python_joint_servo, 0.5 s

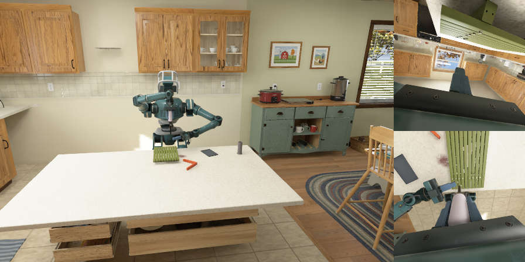R joints 114 12 -85 81 -68 103 -118, 439 -4 1075, 0 0 -100, 17 -99 0, 33. L joints 58 53 -84 111 -11 16 -107, 439 24 883, 25 -96 -13, 97 25 0, 0. Torso joints 307. Base. Camera 2499 -86 1568, -95 14 -29, 15 99 0
right.servo_j([1.986, 0.216, -1.480, 1.407, -1.188, 1.804, -2.059])
right.gripper.move(0.033)
left.servo_j([1.019, 0.928, -1.473, 1.940, -0.189, 0.278, -1.864])
left.gripper.move(0.000)
torso.move(0.307)
base.move(0.000, 0.000, 0.000)

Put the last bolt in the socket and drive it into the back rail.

right.servo_j([2.034, 0.503, -1.544, 1.598, -1.147, 1.803, -2.164])
right.gripper.move(0.001)
left.servo_j([1.549, 0.800, -1.951, 1.951, -0.443, 0.131, -1.449])
left.gripper.move(0.011)
